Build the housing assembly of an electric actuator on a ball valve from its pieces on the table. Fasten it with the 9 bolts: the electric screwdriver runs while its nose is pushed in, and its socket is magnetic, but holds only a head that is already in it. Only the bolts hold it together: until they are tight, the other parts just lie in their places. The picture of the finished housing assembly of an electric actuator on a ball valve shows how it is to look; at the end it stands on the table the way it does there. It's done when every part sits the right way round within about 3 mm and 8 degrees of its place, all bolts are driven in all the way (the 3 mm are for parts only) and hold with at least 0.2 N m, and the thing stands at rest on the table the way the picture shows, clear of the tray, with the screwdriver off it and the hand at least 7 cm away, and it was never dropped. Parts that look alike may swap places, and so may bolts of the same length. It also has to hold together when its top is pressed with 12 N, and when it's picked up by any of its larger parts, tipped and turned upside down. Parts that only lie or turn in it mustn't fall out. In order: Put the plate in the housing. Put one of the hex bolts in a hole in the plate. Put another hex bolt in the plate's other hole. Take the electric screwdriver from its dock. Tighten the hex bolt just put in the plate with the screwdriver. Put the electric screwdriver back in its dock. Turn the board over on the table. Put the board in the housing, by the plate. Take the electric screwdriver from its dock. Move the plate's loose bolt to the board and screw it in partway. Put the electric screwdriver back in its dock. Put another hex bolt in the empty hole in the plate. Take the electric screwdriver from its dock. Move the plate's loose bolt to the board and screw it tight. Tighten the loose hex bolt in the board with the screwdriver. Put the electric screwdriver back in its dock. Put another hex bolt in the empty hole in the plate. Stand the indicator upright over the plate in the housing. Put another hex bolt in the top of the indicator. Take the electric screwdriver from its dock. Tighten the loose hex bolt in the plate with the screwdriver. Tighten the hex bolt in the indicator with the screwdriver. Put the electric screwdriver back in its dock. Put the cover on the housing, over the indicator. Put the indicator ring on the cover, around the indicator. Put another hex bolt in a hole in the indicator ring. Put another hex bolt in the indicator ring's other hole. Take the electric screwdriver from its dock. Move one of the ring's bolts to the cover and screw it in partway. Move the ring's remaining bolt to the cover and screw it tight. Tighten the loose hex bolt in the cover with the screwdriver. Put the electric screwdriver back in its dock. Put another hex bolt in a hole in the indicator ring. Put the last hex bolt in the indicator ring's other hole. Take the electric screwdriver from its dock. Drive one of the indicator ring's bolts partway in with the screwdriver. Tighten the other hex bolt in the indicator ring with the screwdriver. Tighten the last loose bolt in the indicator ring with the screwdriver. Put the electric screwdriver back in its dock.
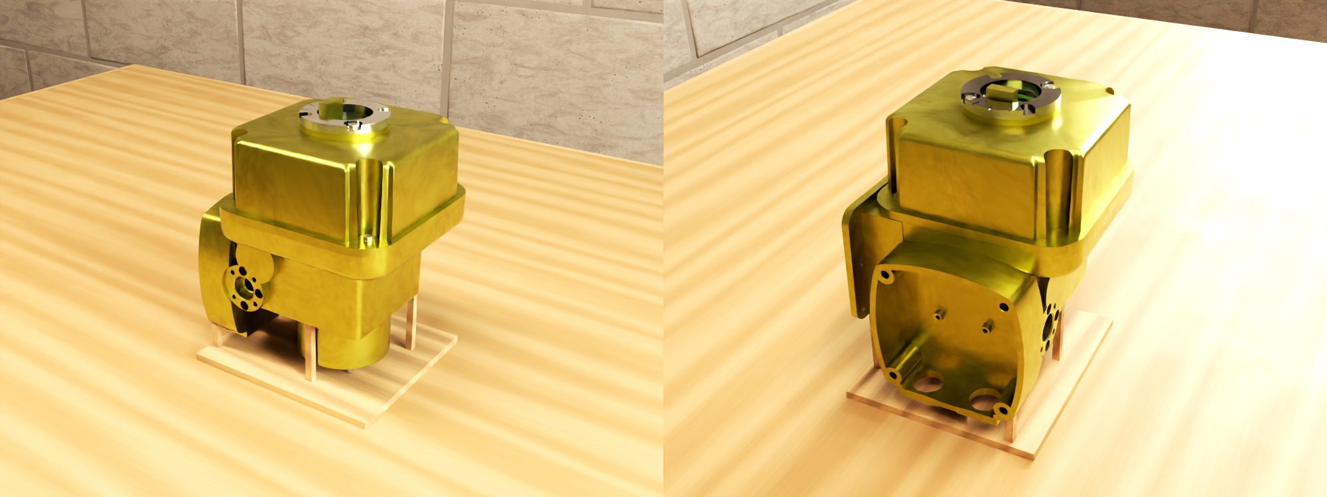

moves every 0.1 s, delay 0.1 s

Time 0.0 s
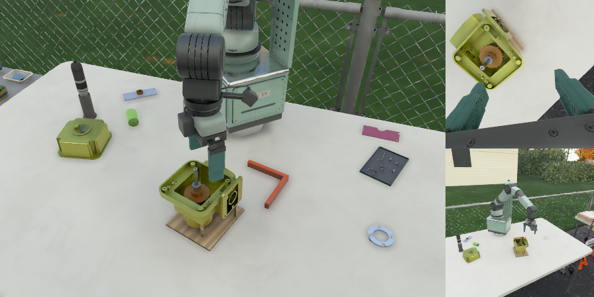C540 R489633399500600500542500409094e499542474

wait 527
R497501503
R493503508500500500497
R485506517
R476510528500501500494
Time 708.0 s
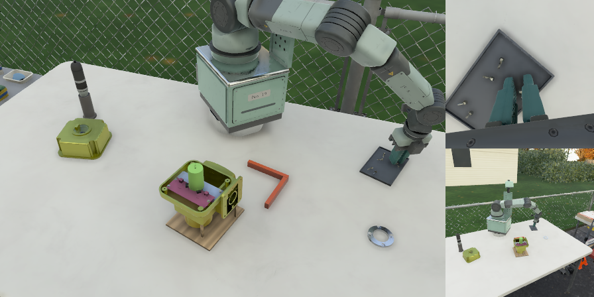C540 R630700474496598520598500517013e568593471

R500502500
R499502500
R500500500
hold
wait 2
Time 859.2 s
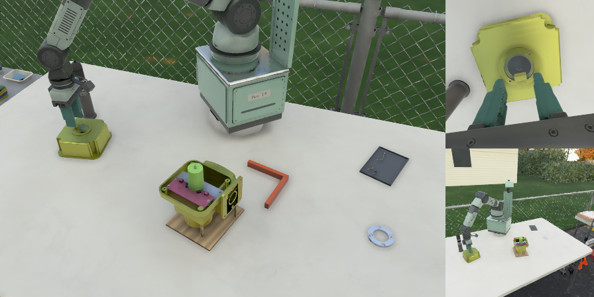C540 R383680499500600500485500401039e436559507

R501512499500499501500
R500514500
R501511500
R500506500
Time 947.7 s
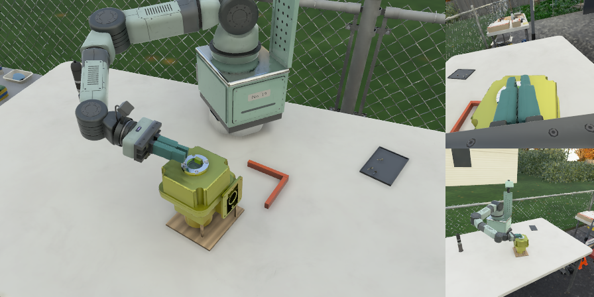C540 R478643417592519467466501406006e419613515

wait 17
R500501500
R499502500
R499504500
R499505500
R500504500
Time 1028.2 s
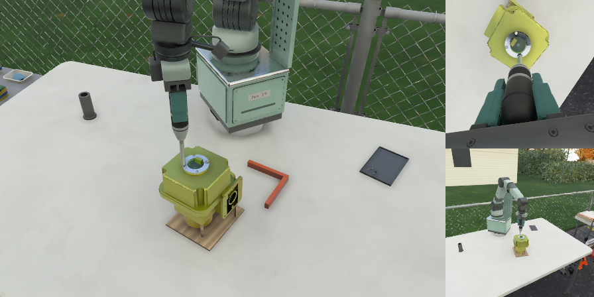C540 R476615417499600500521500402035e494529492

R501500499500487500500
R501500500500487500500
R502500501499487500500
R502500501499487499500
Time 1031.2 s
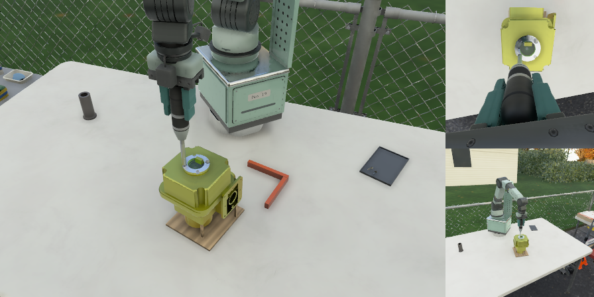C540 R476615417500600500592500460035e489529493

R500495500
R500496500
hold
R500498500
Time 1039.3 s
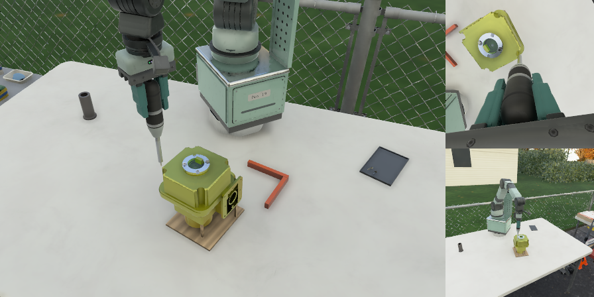C540 R463611414500600500419500442035e494532487

R499502500500512500500
R499501500500507500500
R500500500500503500500
R500499500500501500500
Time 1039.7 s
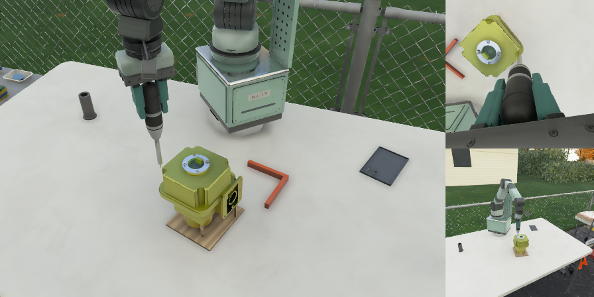C540 R463612415500600500410500457035e495532487

hold
hold
hold
hold
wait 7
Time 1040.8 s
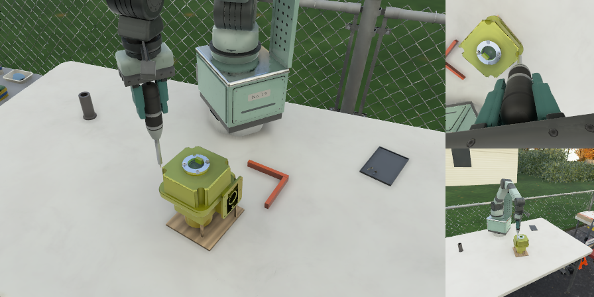C540 R463612415500600500409500458035e495532487

hold
hold
hold
hold
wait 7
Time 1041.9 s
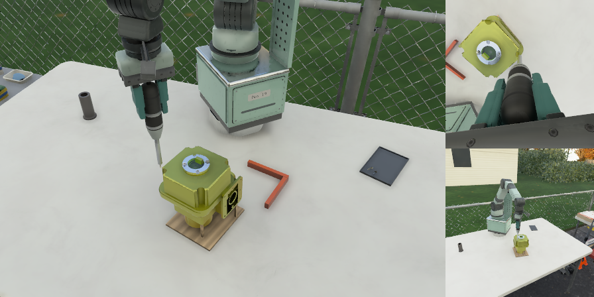C540 R463612415500600500409500458035e495532487

hold
hold
hold
hold
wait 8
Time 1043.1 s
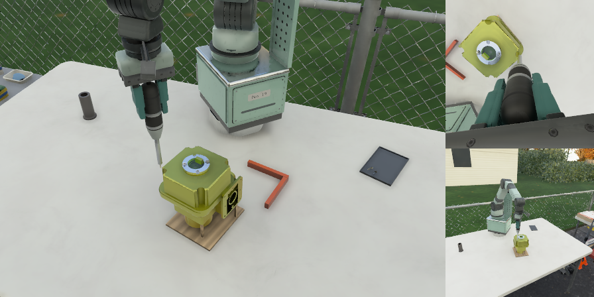C540 R463612415500600500409500458035e495532487

hold
hold
hold
hold
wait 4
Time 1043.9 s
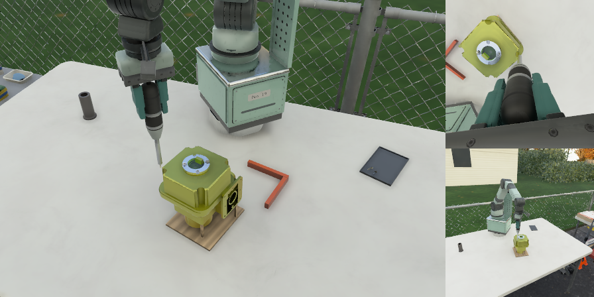C540 R463612415500600500409500458035e495532487

hold
hold
hold
hold
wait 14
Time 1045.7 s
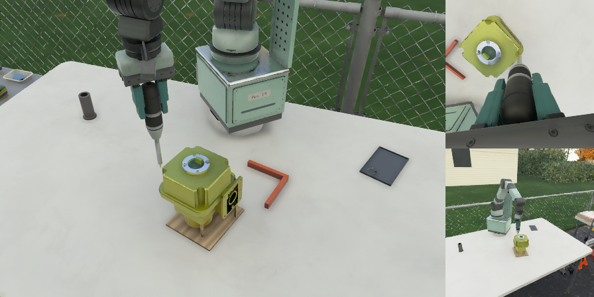C540 R463612415500600500409500458035e495532487

hold
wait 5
R500502500
R500509500
R501518500
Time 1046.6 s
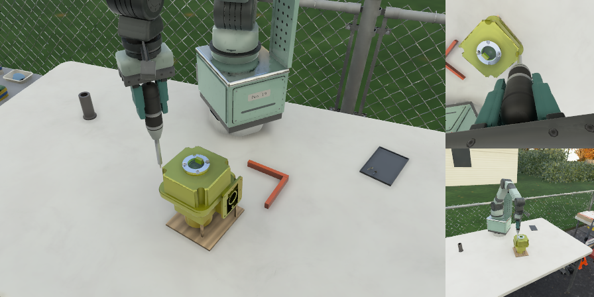C540 R463613415500600500409500458035e495532486

R501527500
R501528500
R500524500
R500514500
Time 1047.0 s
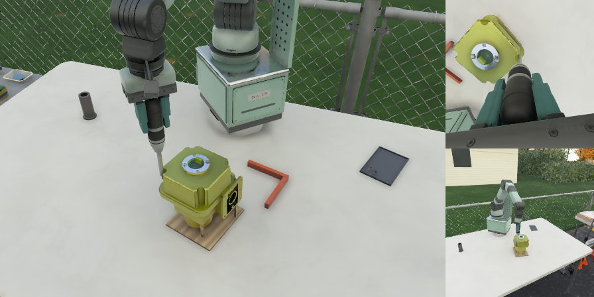C540 R463623415500600500409500458035e494534484

R501507501
R501503501
R501500500
R501500500
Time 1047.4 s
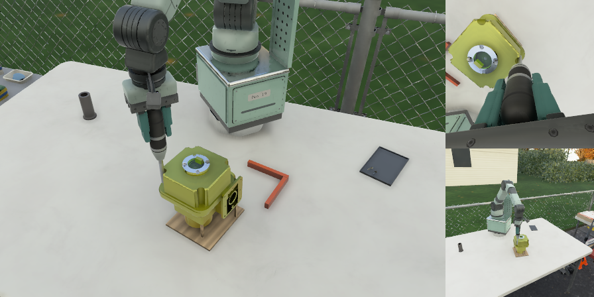C540 R463627415500600500409500458035e494535483

R501499500
hold
hold
hold
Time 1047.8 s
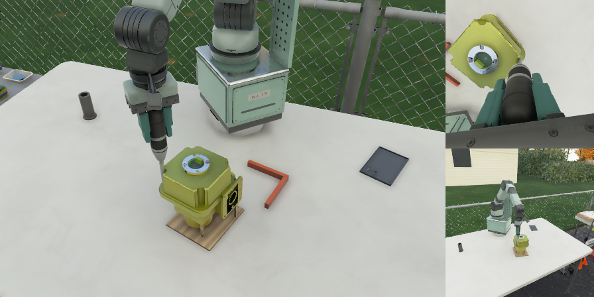C540 R464627415500600500409500458035e494535483

hold
hold
hold
hold
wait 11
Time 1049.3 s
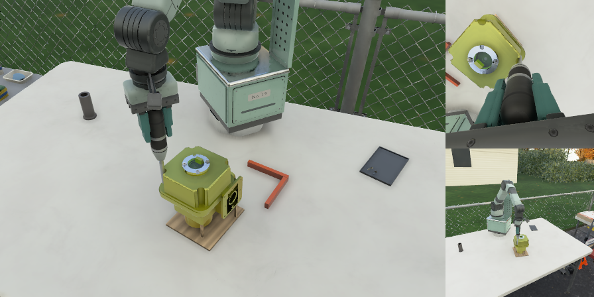C540 R464627415500600500409500458035e494535483

hold
R500500500
hold
R500501500
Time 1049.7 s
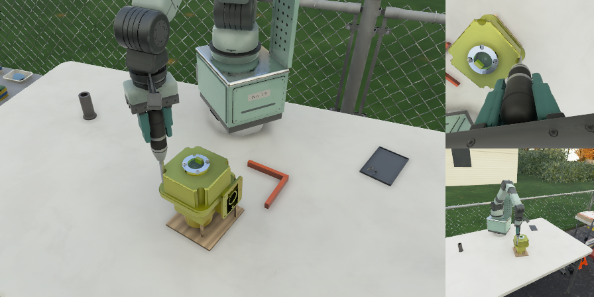C540 R464628415500600500409500458035e494535483

hold
R500500500
R500500500
R500501500
hold
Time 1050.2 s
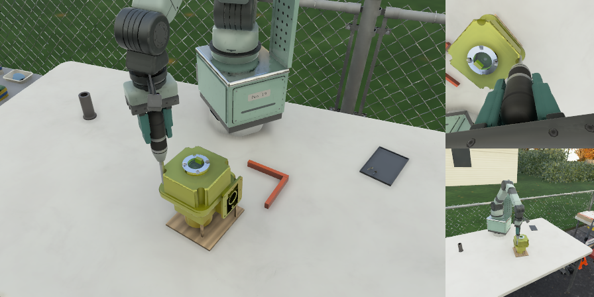C540 R464628415500600500409500458035e494536482

R500500500
hold
hold
hold
hold
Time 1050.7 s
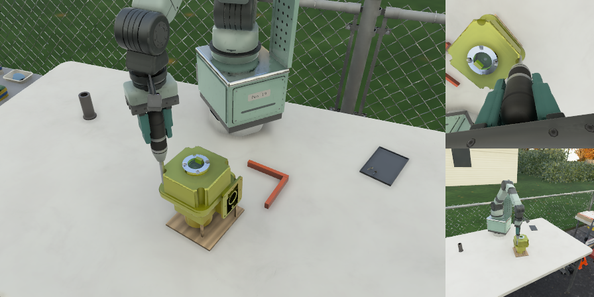C540 R464628415500600500409500458035e494536482

hold
hold
hold
hold
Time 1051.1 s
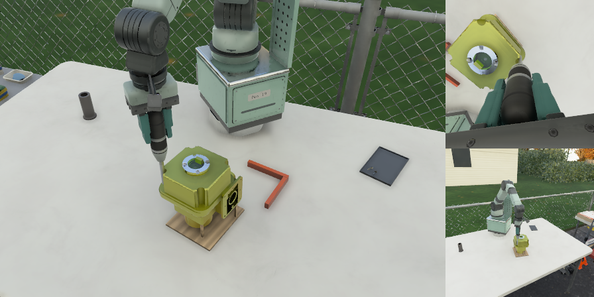C540 R464628415500600500409500458035e494536482

hold
hold
hold
hold
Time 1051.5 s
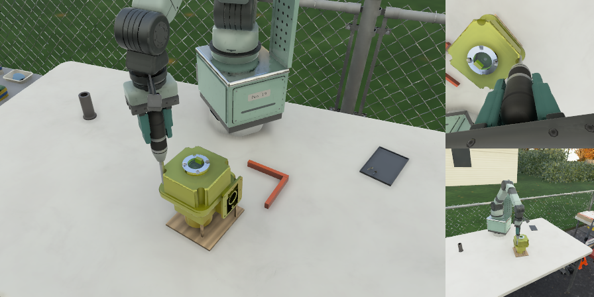C540 R464628415500600500409500458035e494536482

hold
hold
hold
hold
hold
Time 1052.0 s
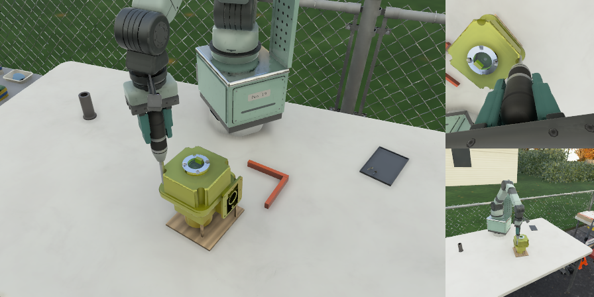C540 R464628415500600500409500458035e494536482

hold
hold
hold
hold
hold
